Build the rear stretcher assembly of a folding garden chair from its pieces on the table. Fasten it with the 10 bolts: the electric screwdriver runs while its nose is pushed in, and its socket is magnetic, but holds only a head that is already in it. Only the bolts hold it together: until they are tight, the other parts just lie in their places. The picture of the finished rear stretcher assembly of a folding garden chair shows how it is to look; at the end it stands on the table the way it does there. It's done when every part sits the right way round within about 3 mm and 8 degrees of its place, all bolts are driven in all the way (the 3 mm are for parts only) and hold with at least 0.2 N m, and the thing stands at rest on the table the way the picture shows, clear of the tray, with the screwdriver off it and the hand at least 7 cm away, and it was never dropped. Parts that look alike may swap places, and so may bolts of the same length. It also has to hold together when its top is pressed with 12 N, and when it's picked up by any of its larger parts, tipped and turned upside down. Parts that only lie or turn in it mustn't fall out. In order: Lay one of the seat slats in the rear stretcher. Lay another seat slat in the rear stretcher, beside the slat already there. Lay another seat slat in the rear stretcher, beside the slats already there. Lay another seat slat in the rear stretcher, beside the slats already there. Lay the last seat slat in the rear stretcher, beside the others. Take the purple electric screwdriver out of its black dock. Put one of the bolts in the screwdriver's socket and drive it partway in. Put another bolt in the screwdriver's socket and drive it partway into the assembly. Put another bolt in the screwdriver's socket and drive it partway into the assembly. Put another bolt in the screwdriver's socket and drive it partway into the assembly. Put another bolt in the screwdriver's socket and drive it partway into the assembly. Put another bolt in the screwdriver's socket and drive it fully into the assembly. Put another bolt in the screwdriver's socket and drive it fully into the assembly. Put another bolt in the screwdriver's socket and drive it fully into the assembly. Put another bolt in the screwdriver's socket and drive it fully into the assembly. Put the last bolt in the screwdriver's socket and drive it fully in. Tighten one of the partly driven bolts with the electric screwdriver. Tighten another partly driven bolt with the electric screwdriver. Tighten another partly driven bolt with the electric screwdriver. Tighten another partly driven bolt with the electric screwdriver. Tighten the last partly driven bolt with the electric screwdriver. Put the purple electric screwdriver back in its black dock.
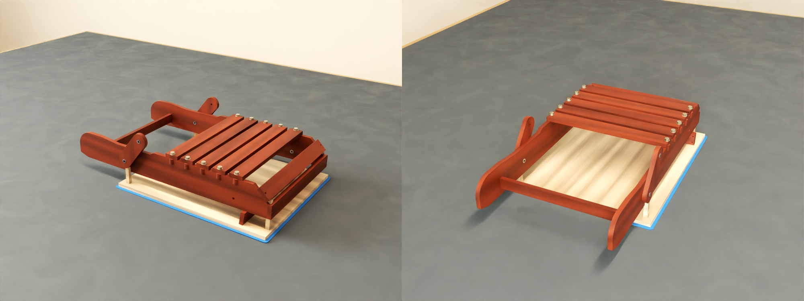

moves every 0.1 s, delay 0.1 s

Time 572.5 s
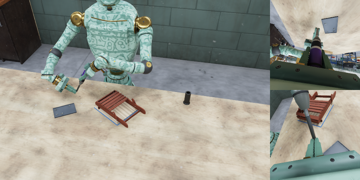C540 R399776575579560489486500401002e350747653 L411744574426566510486499401032e517732587

hold
hold
R497497501499500500500
R489491502498499500500e496498503
R484488503494495502500
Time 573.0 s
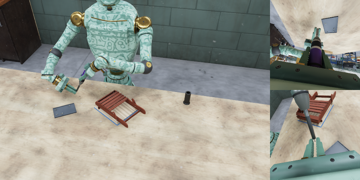C540 R398775575579560489486500401010e350747653 L410744574425566510486499401032e517733587

R487494502484487507500
R494502500475479510500 L503498499500500498500
R498506499472475511500 L511497493499500494500
R498506498471473512500e510506495 L520497486498500489500
R498506498472472512500 L529496480497501483500
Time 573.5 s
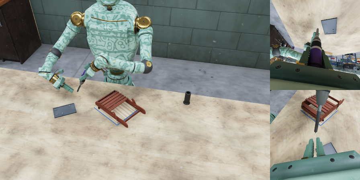C540 R393774576574566489516467407010e350747653 L412743573429569510486500401032e517730585

R498506498473471512500 L535495476497501479500
R498506498473470512500 L538494475497500479500
R498506499474469512500e510506495 L536495476497500481500
R499506499475468512500 L528498481498500485500
R498506499476468512500 L518503488498500490500
